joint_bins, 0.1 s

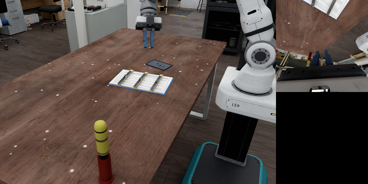R joints 90 22 103 30 75 39, 169 -448 262, 49 27 -83, -58 81 -9, 18. Torso joints 463. Base. Camera 1069 -33 603, -76 -40 -51, -46 89 0

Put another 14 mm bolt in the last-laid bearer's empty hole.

139 131 129 133 128 127 38 128 128 128 128
